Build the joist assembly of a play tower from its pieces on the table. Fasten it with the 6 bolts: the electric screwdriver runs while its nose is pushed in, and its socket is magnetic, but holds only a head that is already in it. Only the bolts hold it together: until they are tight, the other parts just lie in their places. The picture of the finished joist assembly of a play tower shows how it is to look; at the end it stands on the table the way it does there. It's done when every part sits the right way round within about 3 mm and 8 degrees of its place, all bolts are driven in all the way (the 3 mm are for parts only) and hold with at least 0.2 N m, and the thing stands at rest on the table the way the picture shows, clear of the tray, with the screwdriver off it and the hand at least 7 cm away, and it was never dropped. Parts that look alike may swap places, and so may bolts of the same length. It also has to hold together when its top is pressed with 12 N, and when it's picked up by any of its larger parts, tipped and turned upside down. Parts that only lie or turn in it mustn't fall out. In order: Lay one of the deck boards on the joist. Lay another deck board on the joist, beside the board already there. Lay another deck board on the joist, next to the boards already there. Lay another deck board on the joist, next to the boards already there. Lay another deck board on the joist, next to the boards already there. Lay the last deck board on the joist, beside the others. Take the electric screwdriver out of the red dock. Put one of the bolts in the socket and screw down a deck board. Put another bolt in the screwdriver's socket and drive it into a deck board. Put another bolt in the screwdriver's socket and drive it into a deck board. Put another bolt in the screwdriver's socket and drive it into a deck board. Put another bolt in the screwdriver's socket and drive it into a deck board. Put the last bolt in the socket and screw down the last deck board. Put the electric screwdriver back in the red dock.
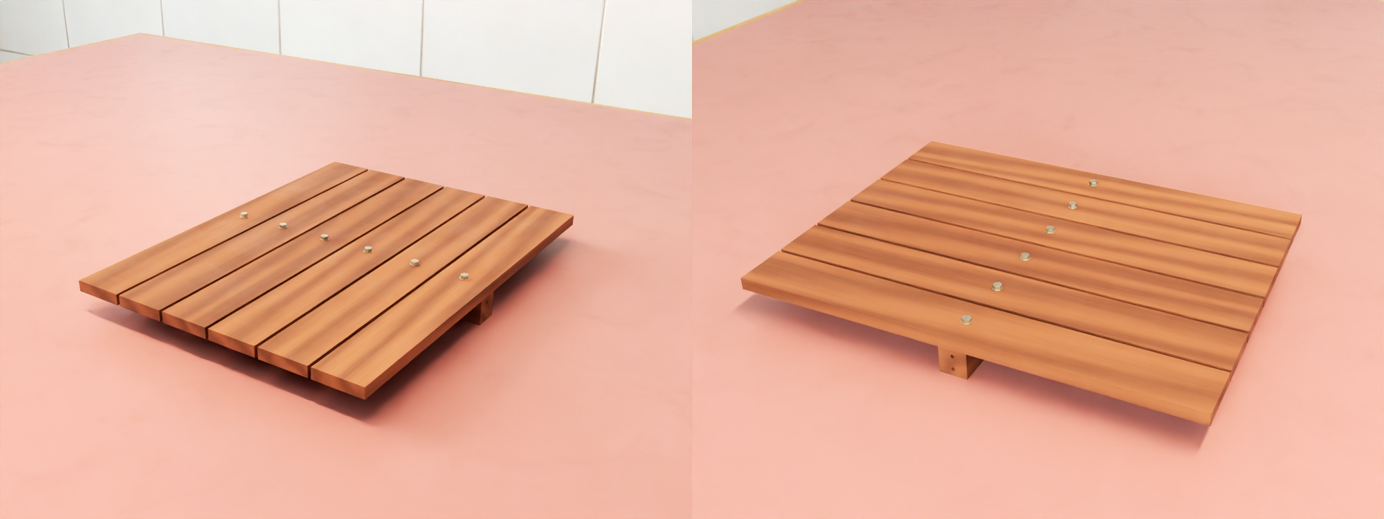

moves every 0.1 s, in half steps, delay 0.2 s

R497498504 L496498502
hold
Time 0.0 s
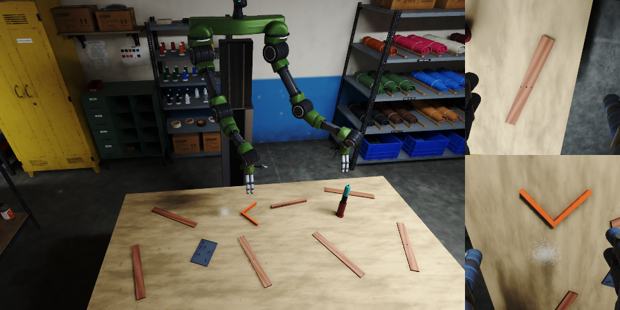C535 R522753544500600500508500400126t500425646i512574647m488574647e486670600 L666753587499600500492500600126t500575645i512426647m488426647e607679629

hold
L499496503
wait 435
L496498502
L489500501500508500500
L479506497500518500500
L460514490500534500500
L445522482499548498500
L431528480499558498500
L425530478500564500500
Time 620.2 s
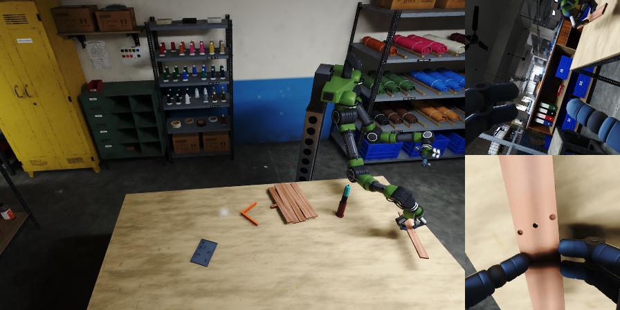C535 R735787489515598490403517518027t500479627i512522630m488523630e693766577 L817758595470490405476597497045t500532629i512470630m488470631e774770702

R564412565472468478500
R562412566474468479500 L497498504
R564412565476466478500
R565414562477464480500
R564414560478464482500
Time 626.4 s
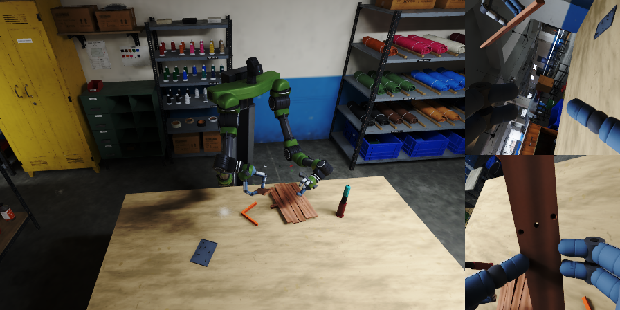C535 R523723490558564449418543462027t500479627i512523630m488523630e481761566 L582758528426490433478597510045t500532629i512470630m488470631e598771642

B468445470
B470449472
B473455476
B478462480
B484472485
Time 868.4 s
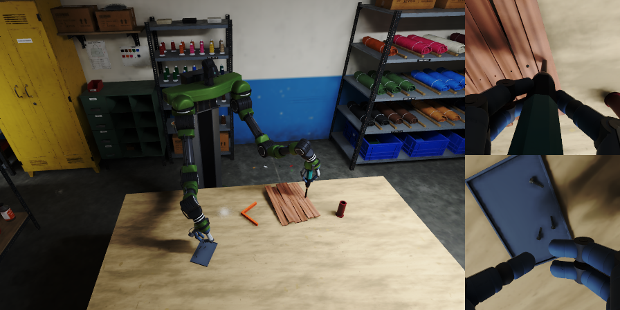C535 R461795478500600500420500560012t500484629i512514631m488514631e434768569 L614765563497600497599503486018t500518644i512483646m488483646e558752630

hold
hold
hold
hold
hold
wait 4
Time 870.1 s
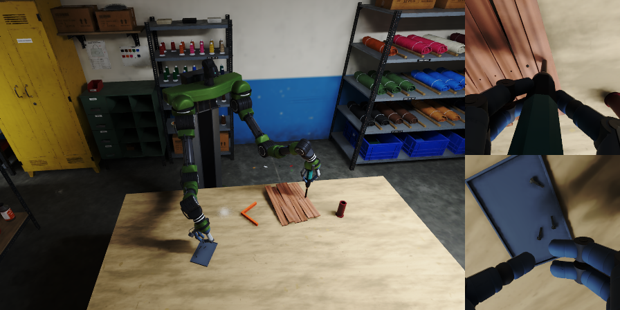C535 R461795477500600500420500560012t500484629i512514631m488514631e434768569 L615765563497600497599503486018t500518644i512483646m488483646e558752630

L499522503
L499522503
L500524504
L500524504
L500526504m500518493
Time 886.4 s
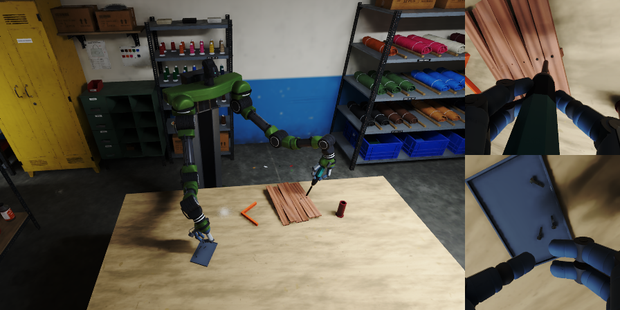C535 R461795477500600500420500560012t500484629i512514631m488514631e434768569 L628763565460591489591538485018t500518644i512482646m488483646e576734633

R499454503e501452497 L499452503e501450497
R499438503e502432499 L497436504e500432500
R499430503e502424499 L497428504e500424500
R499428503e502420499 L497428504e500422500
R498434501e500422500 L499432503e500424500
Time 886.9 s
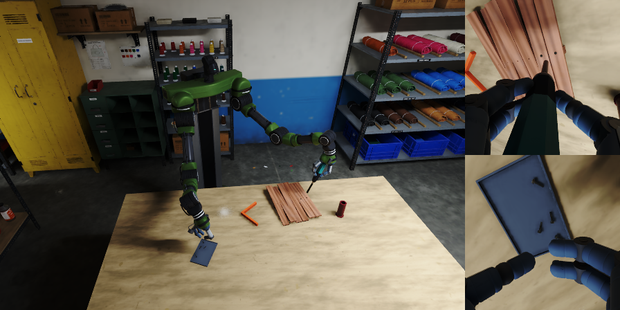C535 R461787478500600500420500560012t500484629i512514631m488514631e434762569 L628755565460591489591538485018t500518644i512482646m488483646e577728633

R498444501e501430502 L499444503e498434501
R499462503e502446504 L499460503e498450501
hold
hold
hold
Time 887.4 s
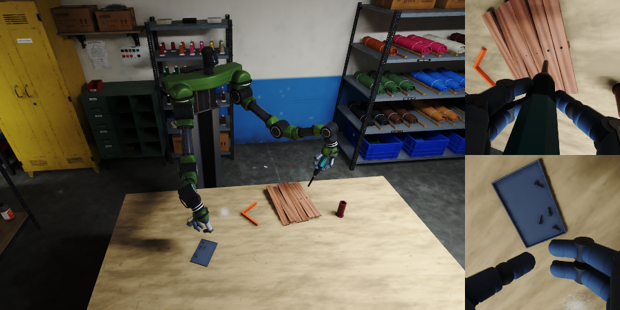C535 R461775477500600500420500560012t500484629i512514631m488514631e434750569 L628743565460591489591538485018t500518644i512482646m488483646e577716633

hold
hold
hold
hold
hold
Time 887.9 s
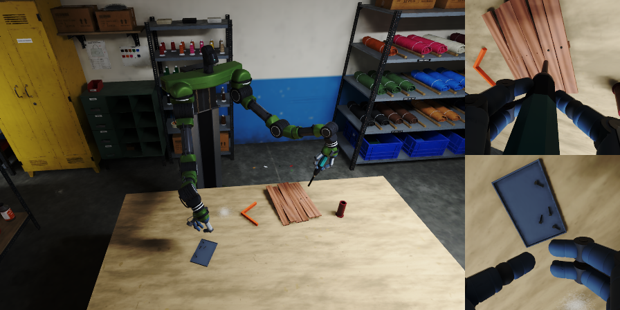C535 R461775477500600500420500560012t500484629i512514631m488514631e434748569 L628743565460591489591538485018t500518644i512482646m488483646e576715633

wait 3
R498510501
R498526501
R498546501
R498556501
R498564501
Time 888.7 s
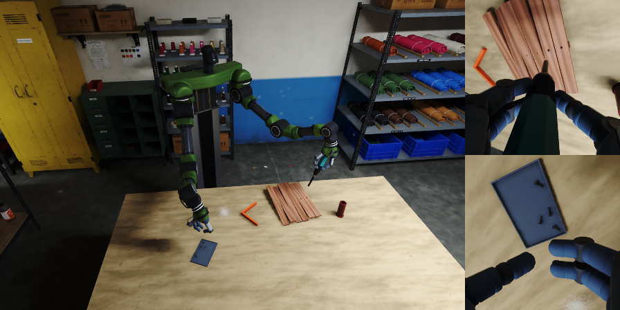C535 R461777477500600500420500560012t500484629i512514631m488514631e434748570 L628743565460591489591538485018t500518644i512482646m488483646e576714633

R499564503
R500558504
R502546504
R501528502
R501512502
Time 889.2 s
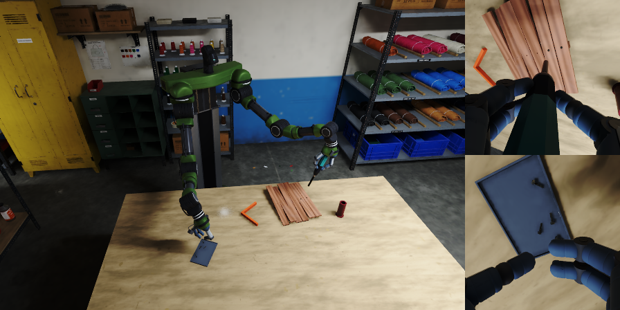C535 R461790477500600500420500560012t500484629i512514631m488514631e434751572 L628743565460591489591538485018t500518644i512482646m488483646e576714633

hold
hold
hold
hold
hold
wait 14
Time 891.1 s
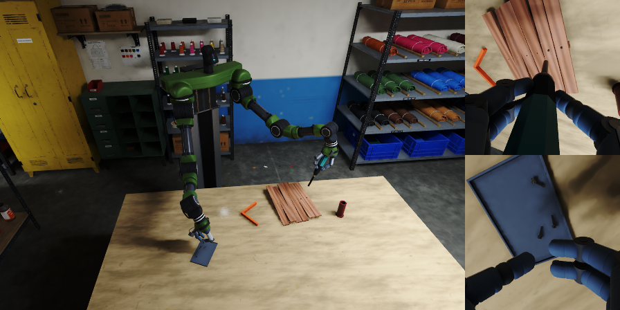C535 R461794477500600500420500560012t500484629i512514631m488514631e434752573 L628743565460591489591538485018t500518644i512482646m488483646e576714633

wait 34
Li500522490
hold
hold
hold
hold
hold
hold
hold
hold
hold
hold
hold
hold
hold
hold
hold
hold
hold
hold
hold
hold
R498502501t500501500i500499500m500499500
R496516497
R494534492500498500500
R489554487500496500500t500502499i500498499m500498499
R487564486t500503499i500497499m500497499
R489560490499496498500t500501500i500499500m500499500
R494546496
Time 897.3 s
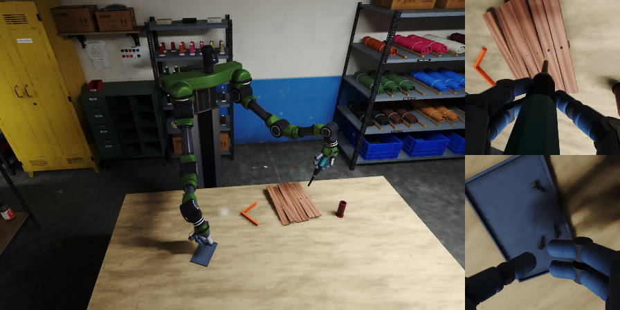C535 R460803475500600500419500559008t500487629i512512630m488512630e433750571 L628743565460591489591538485018t500518644i512482646m488483646e576714633

R498530501t500499501m500501501
R499516503
R500508504
Ri500501501
hold
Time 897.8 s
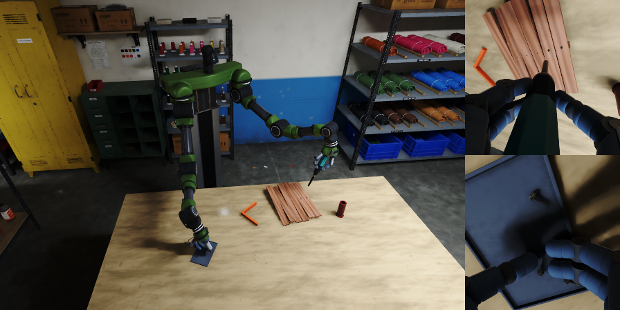C535 R459809474501600499419501558008t500487629i512512630m488512631e433750571 L628743565460591489591538485018t500518644i512482646m488483646e576714633

Rt500504501i500496501m500495500
hold
Rt500504501i500496501m500495500
Rt500504501i500495500m500495500
Rt500500501i500500499m500499499
Rt500502499i500498499m500498499
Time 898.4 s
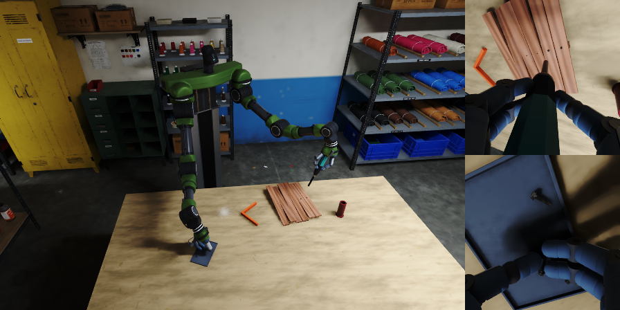C535 R459809474501600499419501558000t500491629i512508631m488508631e433750571 L628743565460591489591538485018t500518644i512482646m488483646e576714633

Rt500502499i500498499m500497499
Rm500497499
R497498504
hold
Ri500499500
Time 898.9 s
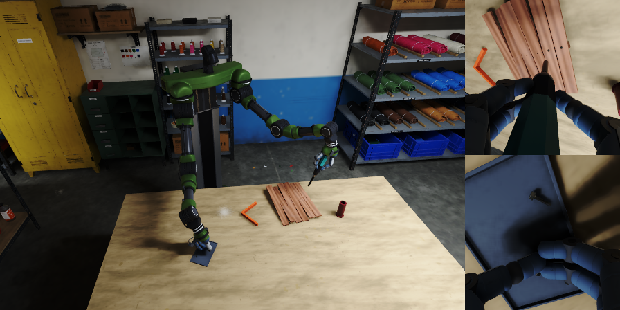C535 R459809474501600499419501558000t500494628i512504629m488504630e433750571 L628743565460591489591538485018t500518644i512482646m488483646e576714633

hold
Rt500502500
hold
hold
Ri500498499
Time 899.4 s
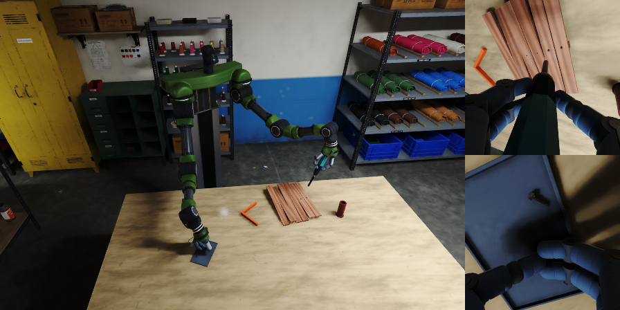C535 R459809474500600500419501558000t500494628i512504630m488504630e433750571 L628743565460591489591538485018t500518644i512482646m488483646e576714633

R499504503m500498499
hold
hold
R499500503t500503498i500497498m500497498
R499498503t500506496i500495497m500495497
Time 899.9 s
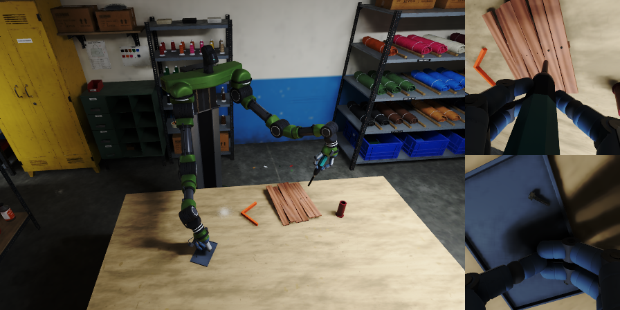C535 R459809474501600500419501558000t500495628i512504630m488504630e433750571 L628743565460591489591538485018t500518644i512482646m488483646e576714633

R499488503
R499474503m500495497
R499454503t500504498i500496499m500496498
R500438504
R500432504t500505497i500496498
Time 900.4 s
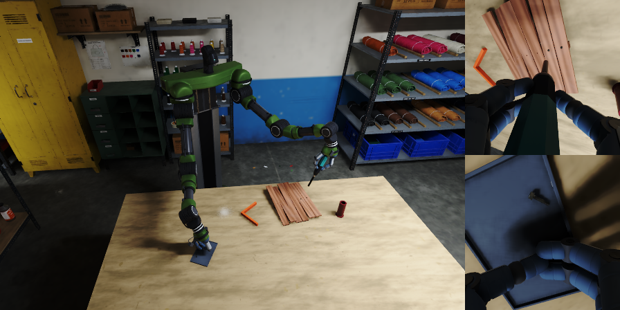C535 R459807474500600500419500558000t500496627i512503629m488503629e433750571 L628743565460591489591538485018t500518644i512482646m488483646e576714633

R499438503t500504498i500496498
R499454503
hold
R499488503
hold
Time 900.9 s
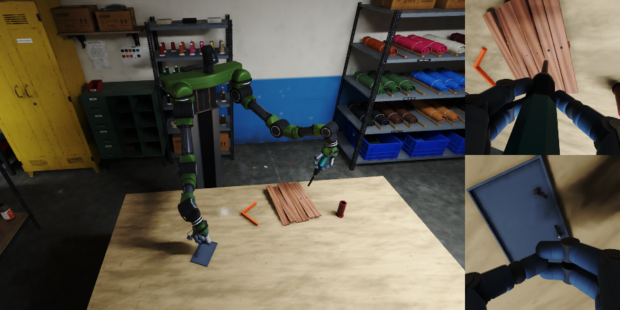C535 R459796475501600500419501558000t500496627i512503629m488503630e433750571 L628743565460591489591538485018t500518644i512482646m488483646e576714633

Rt500503498m500497498
hold
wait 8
R500498504t500505496i500495497m500495497 L494498501497500499500
R506496508501498497500t500509493i500492495m500492495 L476498496491502495500
R514494515502494495500 L454502487483506493500
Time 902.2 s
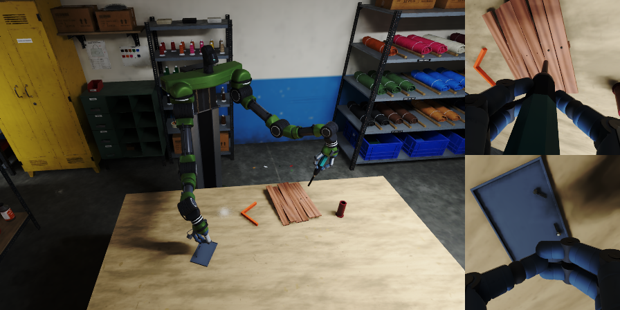C535 R459795475501600500419501558000t500496627i512503630m488503630e433750571 L628743565460591489591538485018t500518644i512482646m488483646e576715633

R523492525502488490500t500509494 L424504476472510489500
R531490532505484487500i500494497m500493496 L405506468464514486500m500520491
R539488539506482484500t500508495 L388508460461516488500
R545486543507480481500 L382510457463516493500
R548486544506478480500t500507496i500495497m500494497 L378512454469518499500
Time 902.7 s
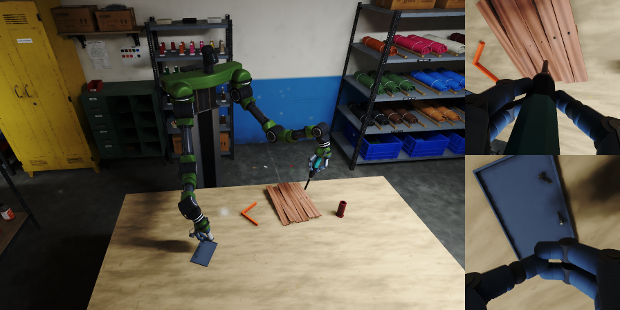C535 R462794478505600501416504553000t500497627i512502629m488503629e433751572 L617744561465591478592529475018t500518644i512482646m488483646e569728636

R548486544506478480500t500506496i500496497m500495497 L378514454473518504500
R548488546506476480500t500505497i500496498 L381512455479518508500
R549486547508476479500i500497498m500496498 L382512457483518510500
R547486546506478480500i500496498 L384510456485520514500
R547486546507478481500 L383512454487520515500
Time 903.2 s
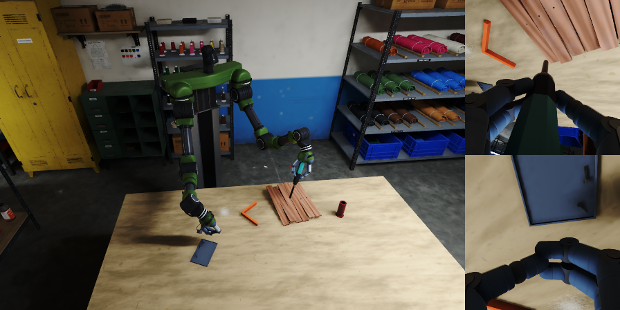C535 R474791488520598508409515538000t500497628i512502630m488502630e434753575 L589747549462584461588520457018t500518644i512482646m488483646e553745639

R549488547506478480500 L383512454490518516500
R551486547508476479500i500496498 L384510451491518518500
R548488546508478479500 L383510450493518519500
R546486545507478481500 L382510448494518520500
R546488545507478481500t500504498 L381510450497516521500
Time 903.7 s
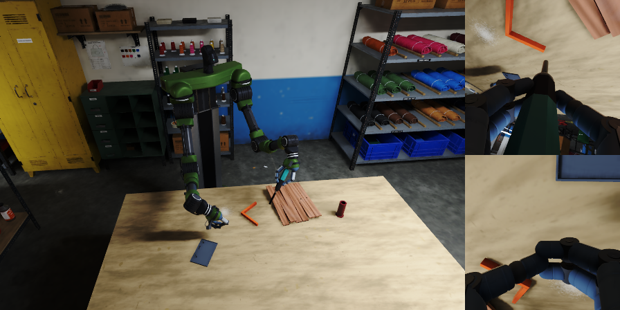C535 R484789497531594516407526525000t500497628i512502630m488502630e435754577 L565750539449577461580524445018t500518644i512482646m488483646e545747638

R543488544507478481500 L382510452500516522500
R539488539505482482500i500497498m500497498 L387510454501516521500
R531490532504486485500t500503498i500498498m500498498 L398508458502514519500
R525492524504490489500 L420508467503510516500
R518494518503492492500t500504498i500497498 L443504478502506513500
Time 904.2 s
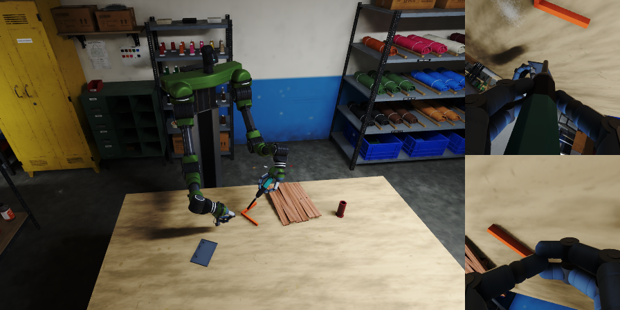C535 R494786506540588526408539511000t500497628i512503630m488502630e437755578 L539753528433567467567535435018t500518644i512482646m488483646e538745633

Rt500505496i500495497m500496497 L471502490501504506500
R505496506
Rt500505497
Rt500506496m500495497
hold
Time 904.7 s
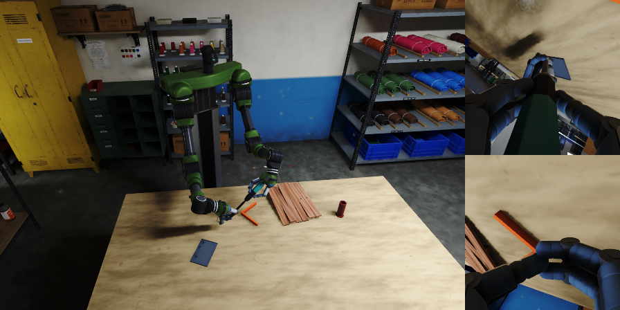C535 R497785509544585530410544507000t500497628i512503630m488503630e438755578 L527754523426562472560541432018t500518644i512482646m488483646e535743629

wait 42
Lt500478490
hold
hold
hold
hold
hold
hold
hold
hold
hold
hold
L500496504501498502500
L502498504506494504500
L502498504514486507500
L502498504523478511500
L500496504531470514500
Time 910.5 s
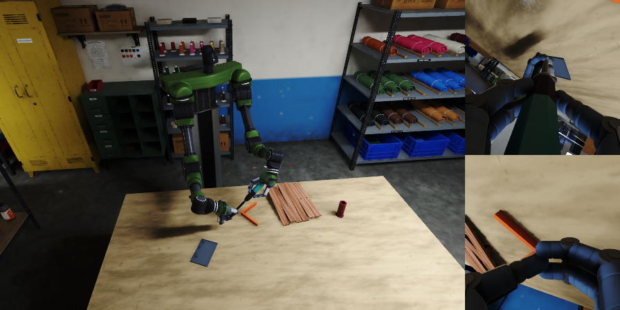C535 R497785509544585530410544507000t500497628i512503630m488503630e438755578 L527754523426561472561543433018t500518644i512483646m488483646e535743629

L501498506535466517500
L501498506534468515500
L500498504528474513500
L500496504521480508500
hold
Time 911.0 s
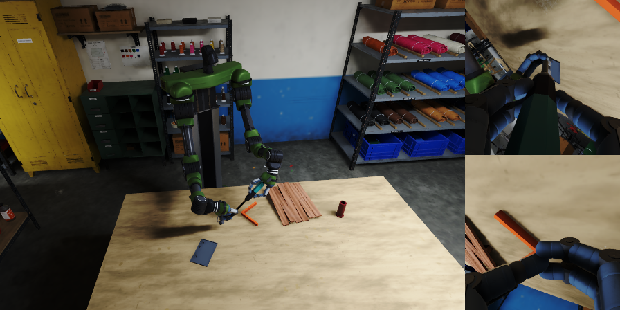C535 R497785509544585530410544507000t500497628i512503630m488503630e438755578 L527755523426560470567561458018t500518644i512483646m488483646e535740627

L500498504
hold
hold
hold
hold
hold
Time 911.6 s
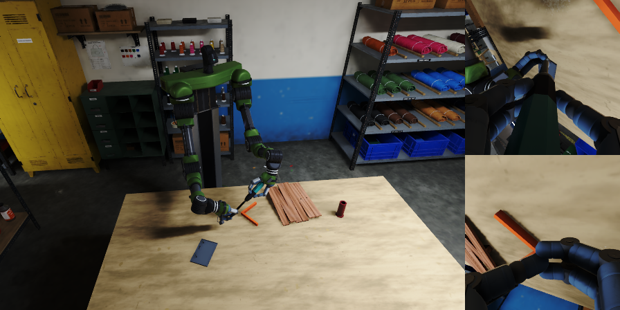C535 R497785509544585530410544507000t500497628i512503630m488503630e438755578 L527755523427561469568567470018t500518644i512483646m488483646e534739625

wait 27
R502496504
R502492504
R506488504
R507486505
R509486505
R509488505
R507490505
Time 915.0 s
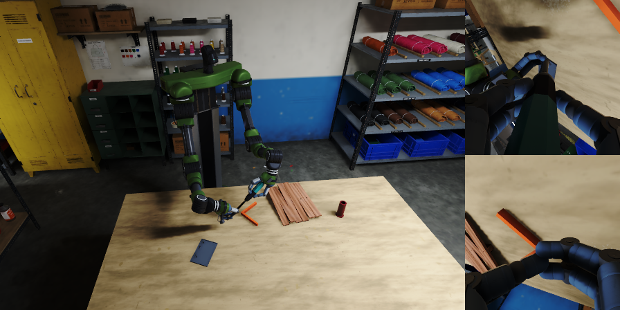C535 R498784509544585530410544507000t500497628i512503630m488503630e438755578 L527755523427561469568567470018t500518644i512483646m488483646e535739625

R506492504
R508498503
R508500503
R500500509
R493494512
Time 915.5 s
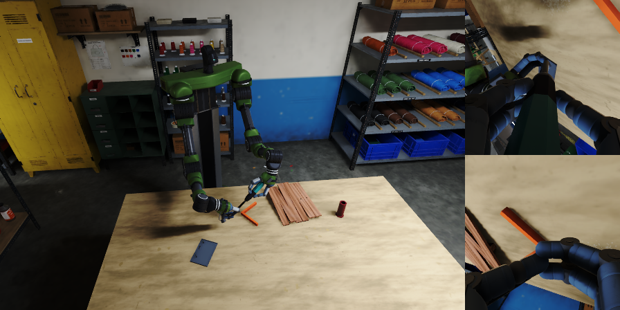C535 R500783510544585530410544507000t500497628i512503630m488503630e439755578 L527755523427561469568567470018t500518644i512483646m488483646e535739625

R490490507
R494486496
R503492492
R508498494
R509504505
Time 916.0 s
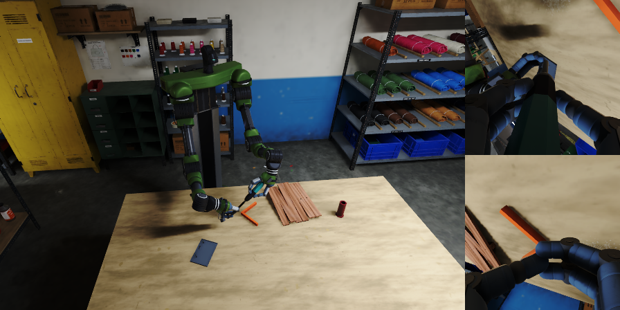C535 R499782510544585530410544507000t500497628i512503630m488503630e438755578 L527755523427561469568566470018t500518644i512483646m488483646e535739625

R503506512
R495498513
R493492508497500499500
R495488498492506497500
R501492493488510494500
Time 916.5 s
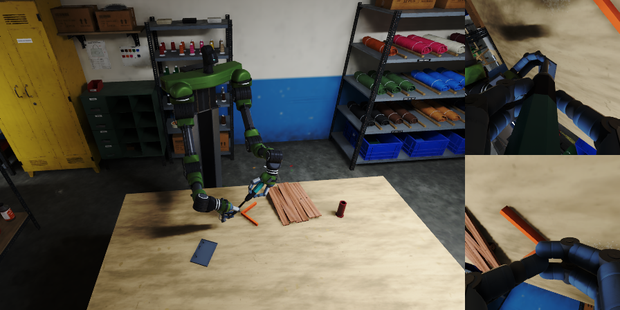C535 R500782510544585530410544507000t500497628i512503630m488503630e439755578 L527755523427561469568567470018t500518644i512483646m488483646e535739625

R507500497486514493500
R508504503486514493500
R503504512
R497498512497502499500
R495494509508492503500
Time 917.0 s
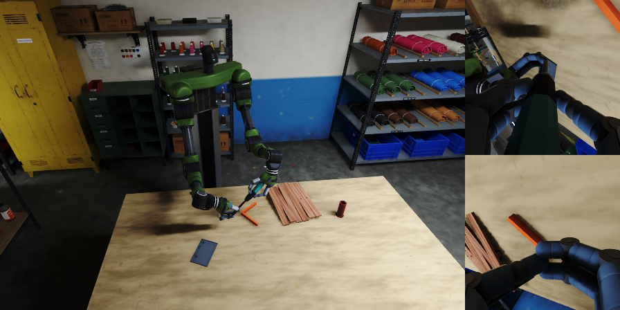C535 R500782509549585519413548510000t500497628i512503630m488503630e437758583 L527755523427561469568567470018t500518644i512483646m488483646e535739625

R497492499517484507500
R504494494523478511500
R506498495524476513500
R507502501520478510500
R505504506514484507500t500505497
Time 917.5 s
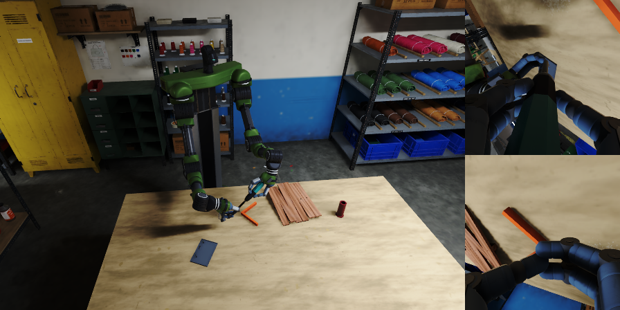C535 R500782510543585530410543507000t500497628i512503630m488503630e438755579 L527755523427561469568566470018t500518644i512483646m488483646e535738625

R500500509
R495496509498502501500
R495490503489510496500
R497492499486514493500
R501494502486514493500
